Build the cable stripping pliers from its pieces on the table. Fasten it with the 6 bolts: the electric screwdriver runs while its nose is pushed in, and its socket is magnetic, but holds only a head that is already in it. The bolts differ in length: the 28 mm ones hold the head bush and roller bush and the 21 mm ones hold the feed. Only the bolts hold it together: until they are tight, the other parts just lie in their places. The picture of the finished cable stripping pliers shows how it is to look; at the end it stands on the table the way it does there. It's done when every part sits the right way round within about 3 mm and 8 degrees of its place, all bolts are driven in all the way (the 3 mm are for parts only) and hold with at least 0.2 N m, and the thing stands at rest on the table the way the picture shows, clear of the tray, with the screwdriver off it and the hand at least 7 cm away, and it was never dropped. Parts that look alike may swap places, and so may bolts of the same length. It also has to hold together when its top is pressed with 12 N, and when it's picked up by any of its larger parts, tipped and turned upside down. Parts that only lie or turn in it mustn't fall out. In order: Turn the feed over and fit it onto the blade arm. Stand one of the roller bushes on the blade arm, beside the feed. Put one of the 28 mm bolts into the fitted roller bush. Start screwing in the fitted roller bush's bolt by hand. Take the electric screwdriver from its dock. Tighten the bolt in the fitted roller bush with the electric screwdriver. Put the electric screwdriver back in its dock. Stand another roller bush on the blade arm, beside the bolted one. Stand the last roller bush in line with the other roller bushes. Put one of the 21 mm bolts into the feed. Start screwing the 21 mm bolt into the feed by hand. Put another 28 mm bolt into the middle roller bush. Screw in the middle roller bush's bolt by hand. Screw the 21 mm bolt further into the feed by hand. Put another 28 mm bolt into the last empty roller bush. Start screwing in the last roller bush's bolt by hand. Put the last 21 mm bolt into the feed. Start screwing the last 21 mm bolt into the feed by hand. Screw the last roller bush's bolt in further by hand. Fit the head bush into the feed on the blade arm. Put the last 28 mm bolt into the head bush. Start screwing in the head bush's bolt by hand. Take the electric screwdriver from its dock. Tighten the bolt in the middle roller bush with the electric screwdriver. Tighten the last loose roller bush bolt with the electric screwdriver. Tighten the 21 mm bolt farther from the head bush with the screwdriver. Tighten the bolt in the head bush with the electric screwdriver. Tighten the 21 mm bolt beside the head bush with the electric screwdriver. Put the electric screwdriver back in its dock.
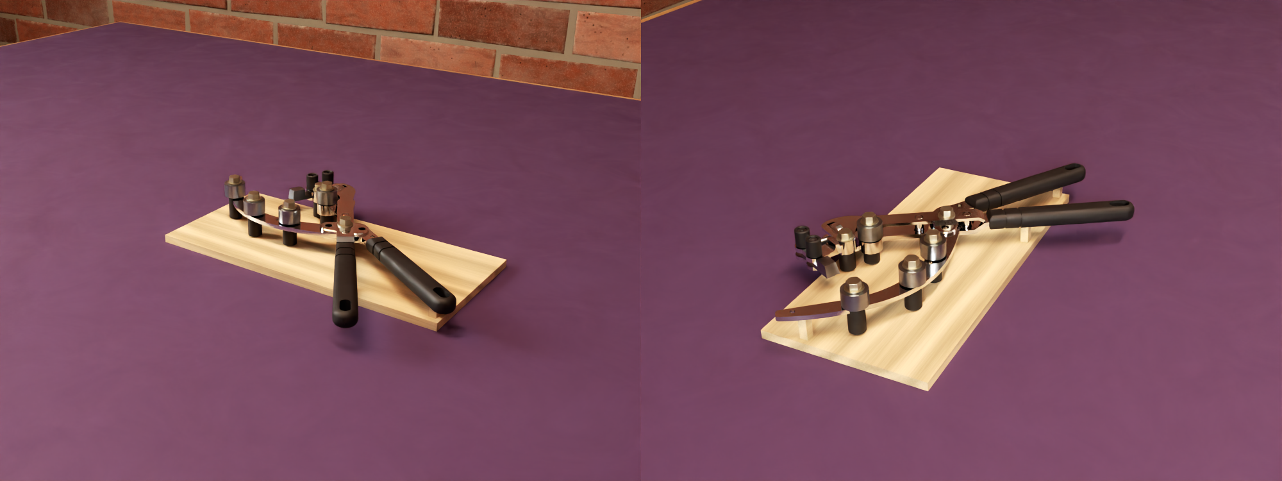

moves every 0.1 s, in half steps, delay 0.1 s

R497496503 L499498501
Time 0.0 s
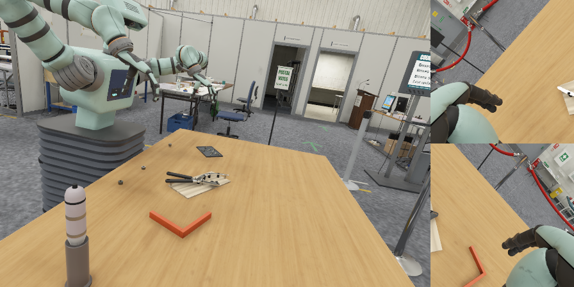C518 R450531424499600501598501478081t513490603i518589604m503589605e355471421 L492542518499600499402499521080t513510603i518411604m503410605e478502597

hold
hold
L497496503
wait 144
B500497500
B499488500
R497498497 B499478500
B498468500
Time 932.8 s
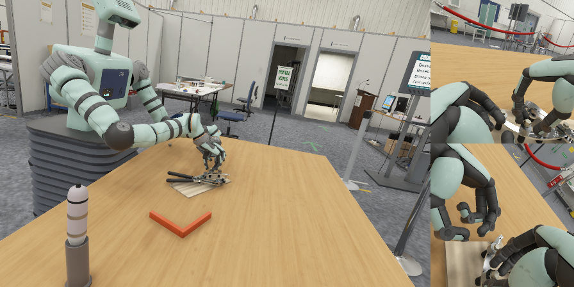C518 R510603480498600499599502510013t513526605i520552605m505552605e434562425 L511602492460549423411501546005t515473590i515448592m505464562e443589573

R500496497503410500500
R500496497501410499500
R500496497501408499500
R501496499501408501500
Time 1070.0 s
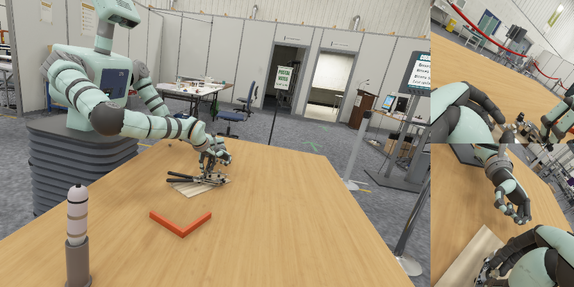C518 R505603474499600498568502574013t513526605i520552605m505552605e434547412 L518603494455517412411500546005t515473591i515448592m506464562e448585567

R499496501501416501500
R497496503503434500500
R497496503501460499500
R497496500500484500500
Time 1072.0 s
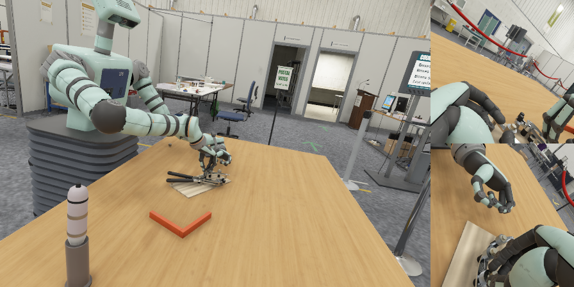C518 R505603474498600500597502522002t512533604i520548605m505547605e434547413 L518603495455517412411500546005t515473591i515448592m506464562e448585567

R499500501500596500500
R497500503499596499500
R497500503497584500500
R499500501497564500500
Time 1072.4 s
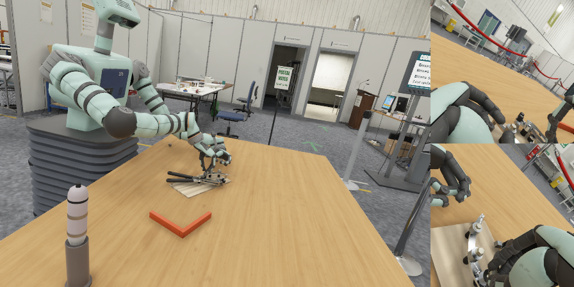C518 R504603474499600502589502455001t512533604i520547605m505546604e439553424 L518603495455517412411500546005t515473591i515448592m506464562e448585567

R499500501497540500500
R497500500499518501500
hold
hold
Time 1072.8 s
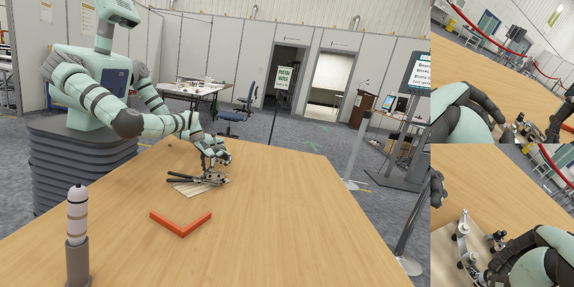C518 R504603474499600502579502439002t512533604i520548605m505546604e441554429 L518603495455517412411500546005t515473591i515448592m506464562e448585567

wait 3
R496500502
R494500503
R494500503
hold
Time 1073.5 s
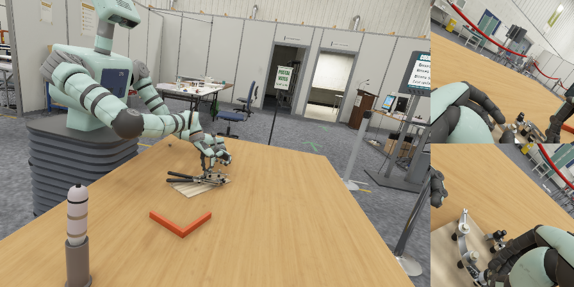C518 R504603474499600502579502439001t512533604i520549606m505546604e441554429 L518603494455517412411500546005t515473591i515448592m506464562e448585567

hold
Rt501501500i500499500
Rt500499500i500501500
Rt500498500m500501500
Rt500497500i500502500m500503500
Rt500497500i500502500m500504500
Rt500496500i500504500m500505501
Rm500505501
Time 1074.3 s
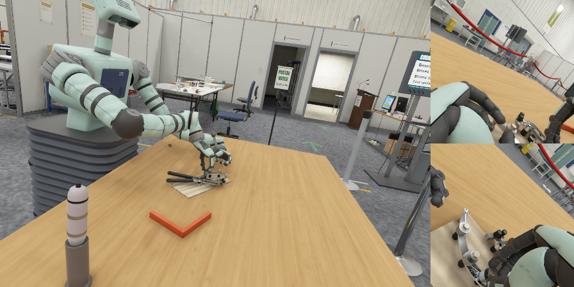C518 R504603474499600502579502439007t512531604i521552606m505548604e441554429 L518603495455517412411500546005t515473591i515448592m506464562e448585567

Ri499503499
R497496500i500501500
Ri500499500
R497494500t501498500
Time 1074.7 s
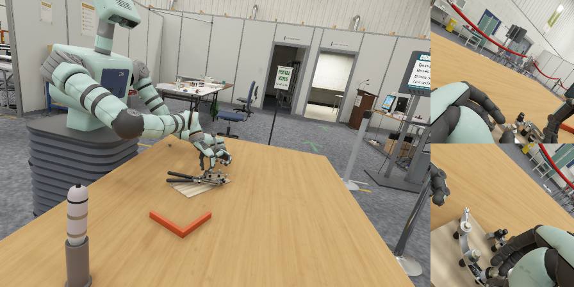C518 R504603475499600501579502439013t512528604i521554606m505552605e441554429 L518603495455517412411500546005t515473591i515448592m506464562e448585567

R497490500t501498501
R497484500
R497478500
R497480500
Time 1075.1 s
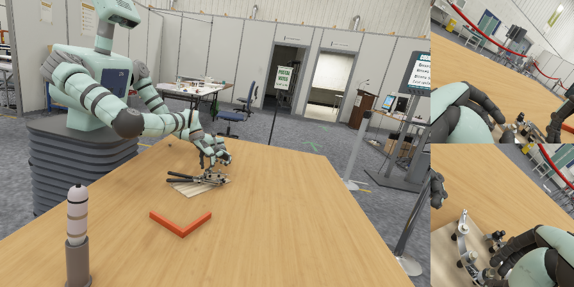C518 R504600475499600501579502439014t513526605i521553606m505552605e441553428 L518603495455517412411500546005t515473591i515448592m506464562e448585567

R497488500
R497492500
hold
hold
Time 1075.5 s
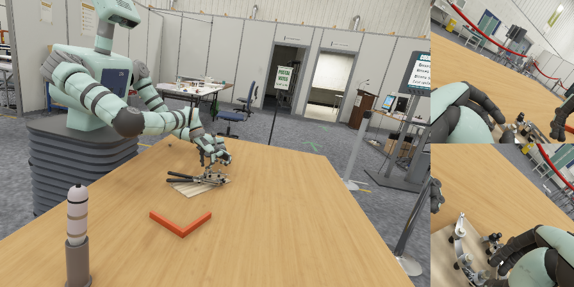C518 R504599475498600501579502439014t513526605i521553606m505552605e441552428 L518603495455517412411500546005t515473591i515448592m506464562e448585567

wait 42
R500498500
R501496499
R501496499
R501496499500498500500
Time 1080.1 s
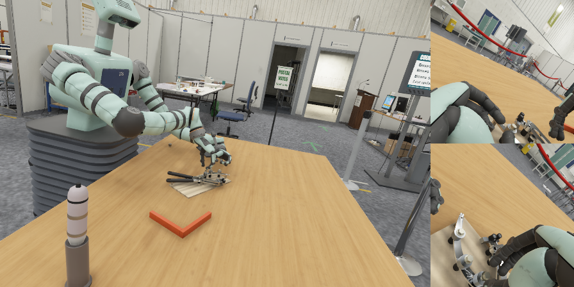C518 R504599474498600501579502439014t513526605i521553606m505552605e441552428 L518603495455517412411500546005t515473591i515448592m506464562e448585567

R501496499499482499500
R499496499500462500500
R497498497500436500500e480488451
R497498497501416499500
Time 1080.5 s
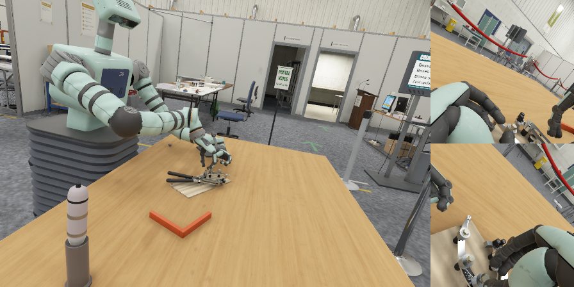C518 R505599474498600500593502464014t513526605i521553606m505552605e439551422 L518603495455517412411500546005t515473591i515448592m506464562e448585567

R497496500503408500500
R497496500501404501500
R499496499500404500500
R500496500503406500500
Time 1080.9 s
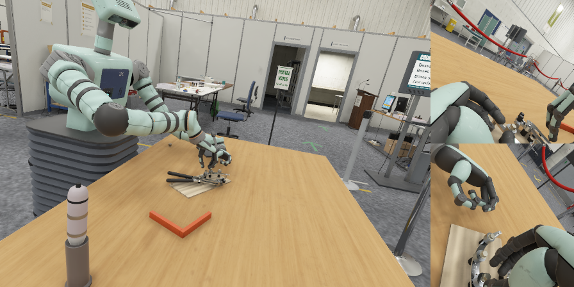C518 R505599474498600498594503535014t513526605i521553606m505552605e434547412 L518603494455517412411500546005t515473591i515448592m506464562e448585567

R500496500503406500500
R501494499503406500500
R500494500503406500500
R497496500501408501500
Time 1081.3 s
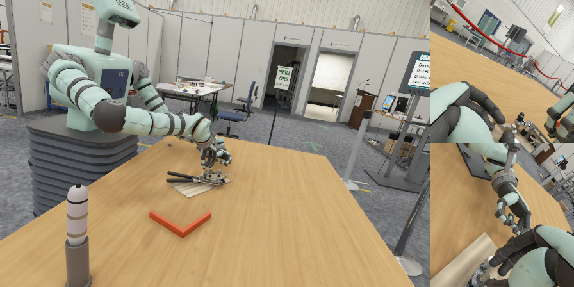C518 R506599474499600498555502583014t513526605i521553606m505552605e434546412 L518603494455517412411500546005t515473591i515448592m506464562e448585567

R496496502501422501500
R497496503501444499500
R497500503500470500500
R497504500
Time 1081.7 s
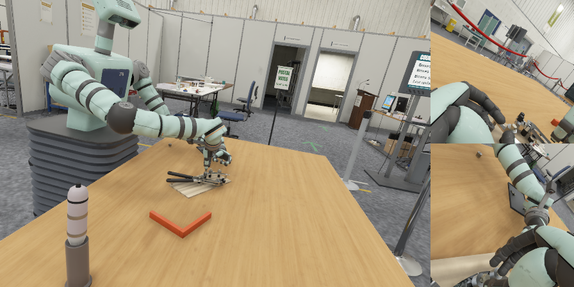C518 R506599475500600499505501600014t513526605i521553606m505552605e440548423 L518603494455517412411500546005t515473591i515448592m506464562e448585567

R497508500
R497514500
R497512500
R499506501
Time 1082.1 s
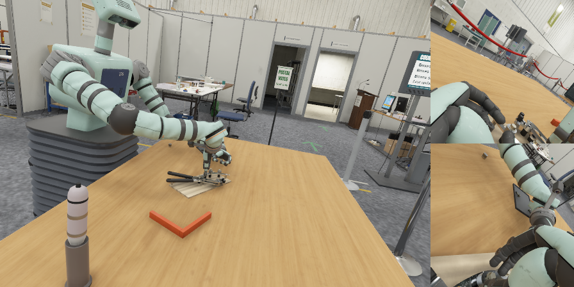C518 R506602475499600499505501600014t513526605i521553606m505552605e440549424 L518603494455517412411500546005t515473591i515448592m506464562e448585567

R499502501
R497498500
hold
Rt500505500i499494500m500496501
hold
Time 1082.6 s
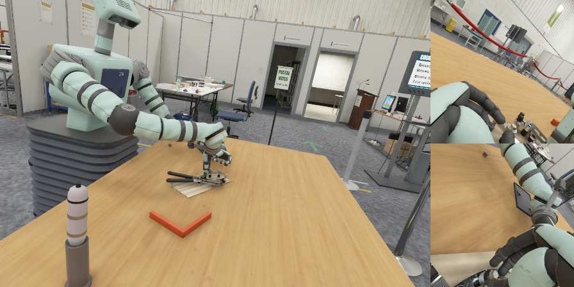C518 R506603475499600499505501600014t513526605i521553606m505552605e440550424 L518603494455517412411500546005t515473591i515448592m506464562e448585567

Rt500505500m500495500
Rt500504499i500497499m500498499
R497496500500508500500t500504499i500497499m500498499
R497498500500528500500t500505498i500497499m500498499
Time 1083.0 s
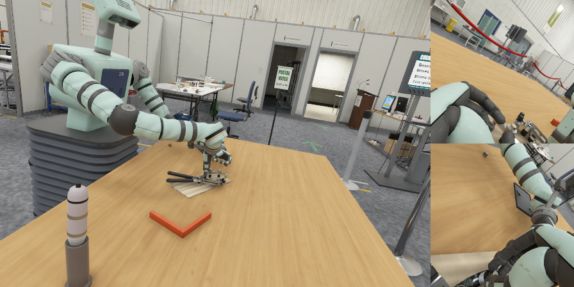C518 R506603475499600499506501600004t513531605i520547605m505548605e440550423 L518603495455517412411500546005t515473591i515448592m506464562e448585567

R497498500500552500500
R496498499499574499500
R497498500499588499500
R496498502501592499500
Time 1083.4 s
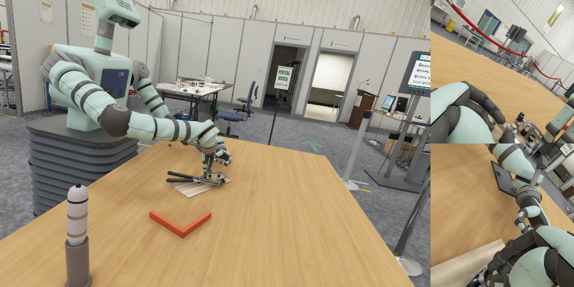C518 R506603474499600498550503587002t512533604i520546605m505548605e435548414 L518603494455517412411500546005t515473591i515448592m506464562e448585567

R496498502501594499500t501503500
R496500502500594500500
R497500503500594500500
R499500501500596500500
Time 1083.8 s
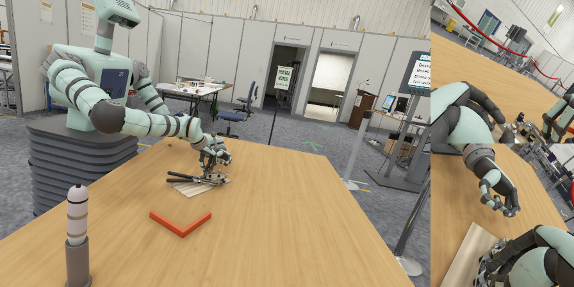C518 R505603474498600500594502533001t512533604i520546605m505548605e434548413 L518603494455517412411500546005t515473591i515448592m506464562e448585567

R499500501499596499500
R499500501499594499500t501502499
R497500500497586500500
R497500500497568500500t501501499
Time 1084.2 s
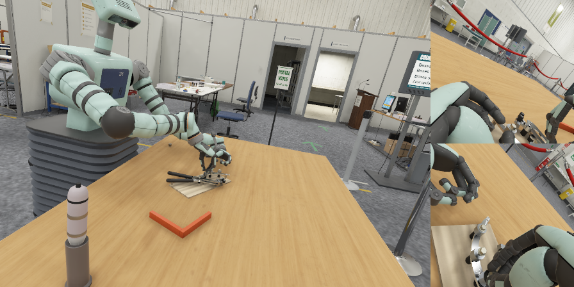C518 R505603474499600502595502470001t512533604i520546605m505547605e438552421 L518603494455517412411500546005t515473591i515448592m506464562e448585567

R497500500497544500500t501502499
Rt501503499
R499500499499504501500i499499500
Rm500498500
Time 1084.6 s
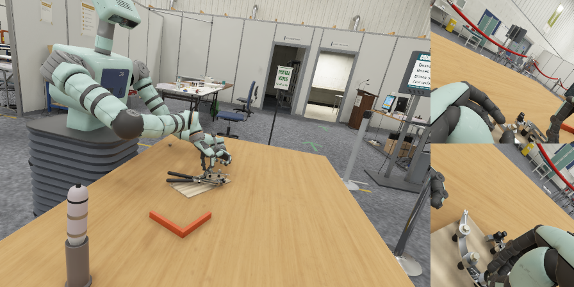C518 R504603474500600502579501439001t511532604i520545605m505548605e441554429 L518603495455517412411500546005t515473591i515448592m506464562e448585567

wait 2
R496500499
Rm500499500
Rt502499500i500503500m500502500
Rt501495500i500506500m500504500
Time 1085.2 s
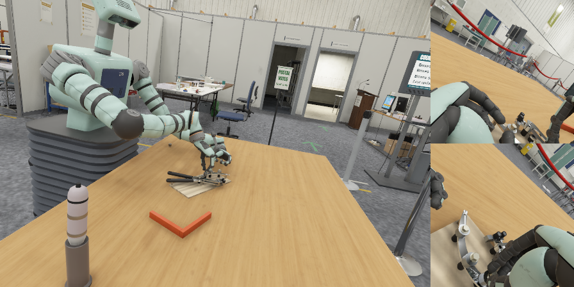C518 R504603474500600502579501439002t511532604i520546605m505547605e441554429 L518603495455517412411500546005t515473591i515448592m506464562e448585567

Rt501494500i500506500m500505500
Ri500505500
hold
R497496500500488500500i500501500
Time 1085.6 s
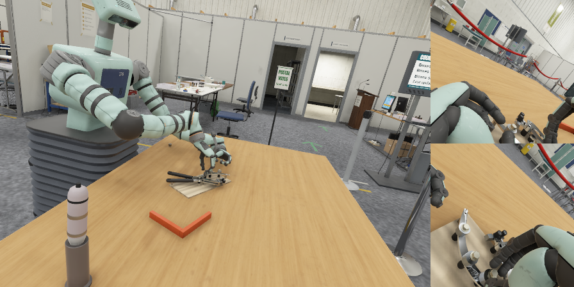C518 R504603474499600501579502439013t512527604i520552605m505552605e441555429 L518603494455517412411500546005t515473591i515448592m506464562e448585567

R499496499500468500500e495488476
R499498499500444500500i500499500
R497498500500420500500
R496496499501408501500
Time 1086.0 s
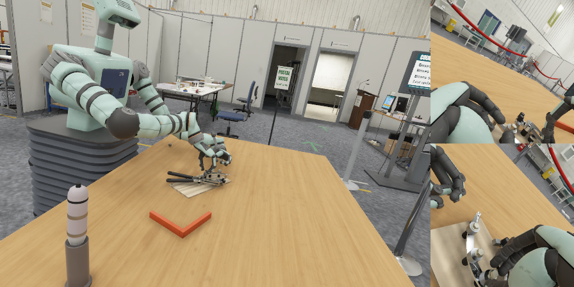C518 R505603474498600500597502476013t512526604i520552605m505552605e437552420 L518603495455517412411500546005t515473591i515448592m506464562e448585567

R497496497501406501500
R499496499500404500500
R500496497501404499500
R500496497503406500500
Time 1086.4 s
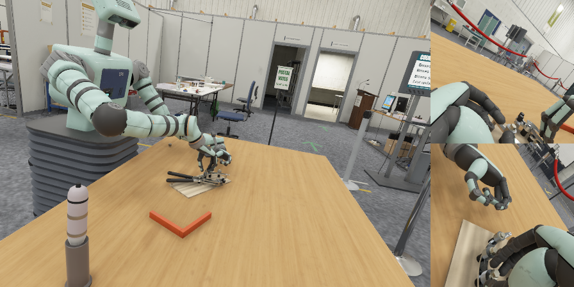C518 R505603474498600498588502547013t512526604i520552605m505552605e434547412 L518603494455517412411500546005t515473591i515448592m506464562e448585567

R501496499503406500500
R501496499501406501500
R500496500501406501500
R499496504503418500500
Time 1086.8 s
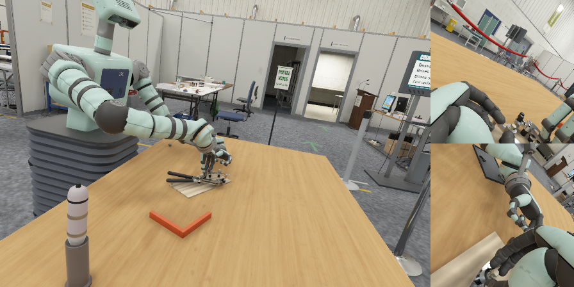C518 R506603474499600498536503593013t512526604i520552605m505552605e437547417 L518603494455517412411500546005t515473591i515448592m506464562e448585568

R497496503503436500500
R496496502500462500500
R497494503500486500500
hold
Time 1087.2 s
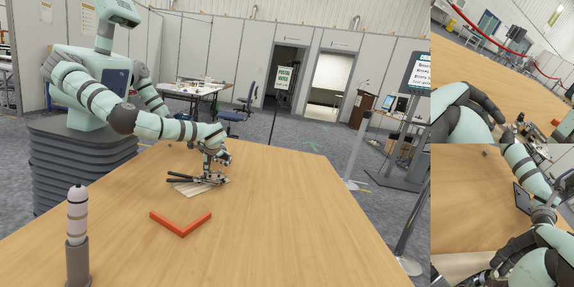C518 R506603475500600499505501600013t512526604i520552605m505552605e440549423 L518603494455517412411500546005t515473591i515448592m506464562e448585568

R497498500t500499500i500499500
Rt500503500i500495500m500496500
Ri500495500
R497496500m500496501
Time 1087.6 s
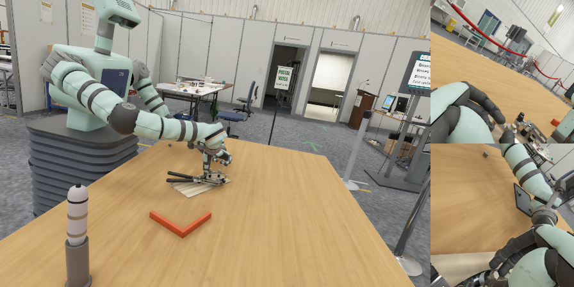C518 R506603475500600499505501600009t513528604i520549606m505550605e441549423 L518603494455517412411500546005t515473591i515448592m506464562e448585568

Rt500503500m500497500
Rt500503501
Rt500501500i500498499
Rt500501499m500499499
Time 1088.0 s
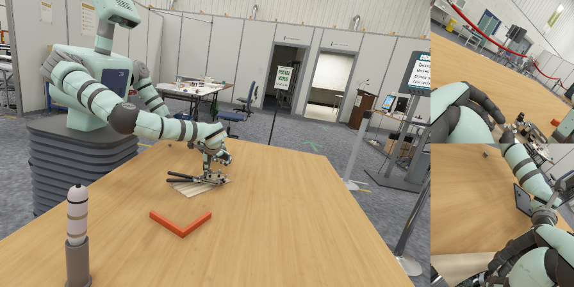C518 R506603475500600499505501600005t513530605i520547605m505548605e441549423 L518603494455517412411500546005t515473591i515448592m506464562e448585568

Rt500503499i500496500m500497499
R497498500500512500500
R497498500500532500500
R497498500499556499500t501503499
R497498500497580500500i499497499m500498500
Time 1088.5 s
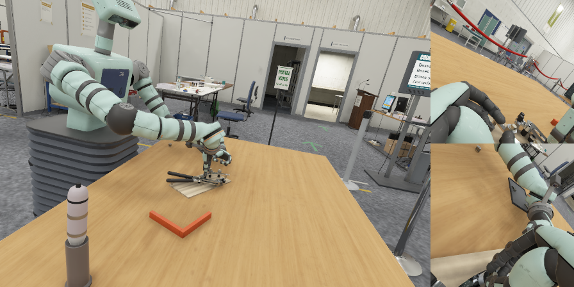C518 R506603475499600499522502597002t512531604i520545606m505546605e437548418 L518603495455517412411500546005t515473591i515448592m506464562e448585567

R496498499500592500500i499498499
R496500499501594499500t500502500
R497500500501594499500
R496500502503594500500t500502499m500498499
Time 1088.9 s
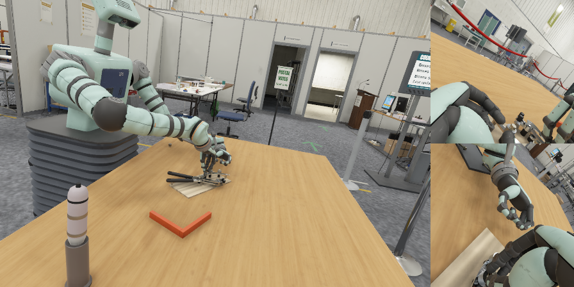C518 R506603474499600498573502568001t513532604i520544605m505546605e435543412 L518603495455517412411500546005t515473591i515448592m506464562e448585567

R496500502500594500500t501502499
R496502502500596500500
R499502501500596500500i500499500
R497502500499596499500t500502500m500496499e532518560
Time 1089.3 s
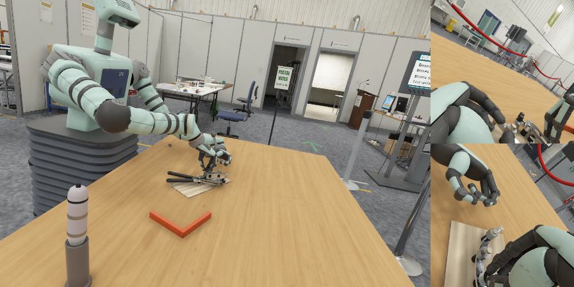C518 R505603474498600501600502493000t513532604i520543605m505547605e438548418 L518603495455517412411500546005t515473591i515448592m506464562e448585567

R497500500499582499500
R497500503499562499500i499498499
R496500502499540501500
Rt501501500
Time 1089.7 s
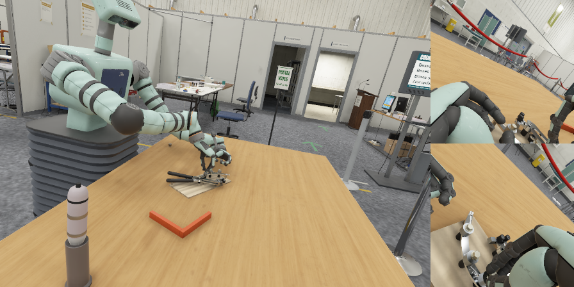C518 R504603474499600501581501442000t512532604i520543605m505546605e442550428 L518603495455517412411500546005t515473591i515448592m506464562e448585568

Ri499500500m500498500
Rt501500500
hold
Rt501500500
hold
R494502500
R493502502i501500500
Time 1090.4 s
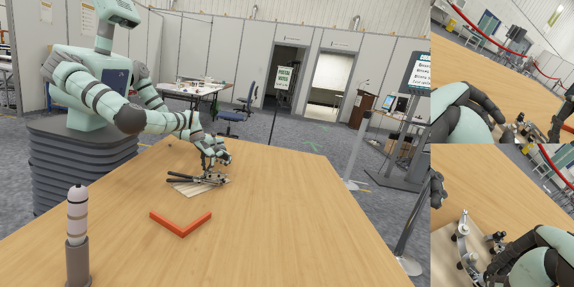C518 R504602474499600501579502439001t512531604i520544605m505547606e443550428 L518603495455517412411500546005t515473591i515448592m506464562e448585568

R493502502
Ri500501500m500499499
Ri500502500
Rt500499500i499503500m500501500
Rt500496500i500505500m500503500
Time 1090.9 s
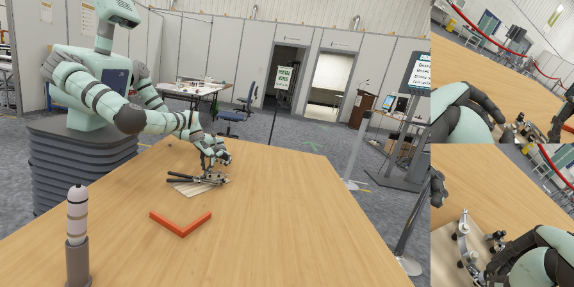C518 R504602474499600501579502439002t513531604i521545605m505547605e443550428 L518603495455517412411500546005t515473591i515448592m506464562e448585568

Rt500495500i500507500m500505500
hold
Ri500506500m501504500
Ri499504500m501502500
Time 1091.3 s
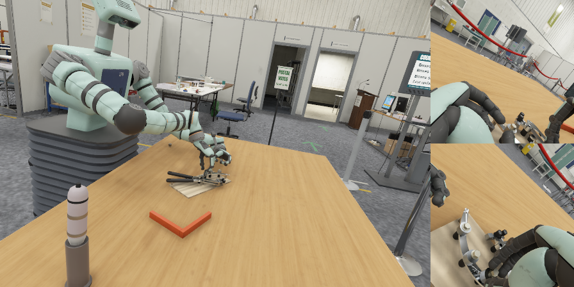C518 R504603475498600501579502439012t512527604i521552605m505552605e442550428 L518603495455517412411500546005t515473591i515448592m506464562e448585568

R497494500i499502500
R497490500i500499500
R499482501
R499476501m500499500
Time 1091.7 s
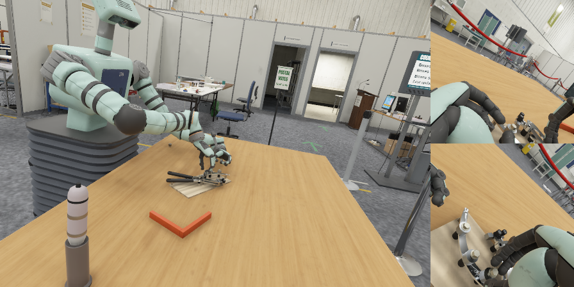C518 R504602474498600501579502439015t513527604i520554605m506553605e442550428 L518603495455517412411500546005t515473591i515448592m506464562e448585568

R497480500
R497488500
hold
R497496500
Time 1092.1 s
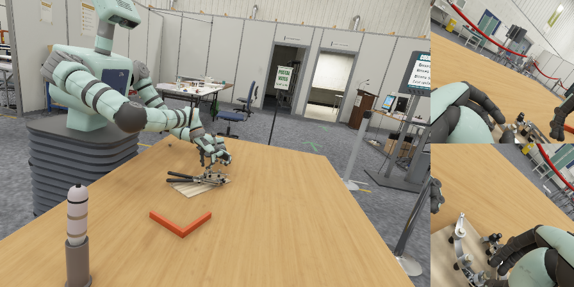C518 R504599475498600501579502439013t513526604i520553605m506552605e443548428 L518603495455517412411500546005t515473591i515448592m506464562e448585568

hold
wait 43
R501496499
hold
R501496499
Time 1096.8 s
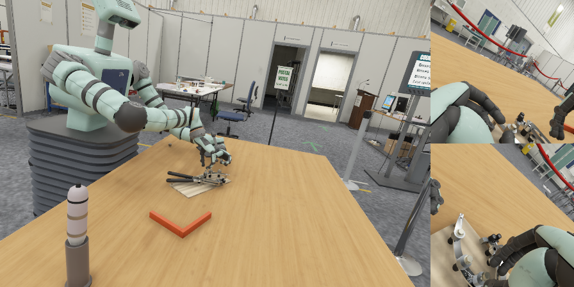C518 R504599474498600501579502439013t513526604i520553605m506552605e443548428 L518603495455517412411500546005t515473591i515448592m506464562e448585568

R501498499500492500500
R499498499500472500500
R497498500501448499500
R497496500501426499500e474490449
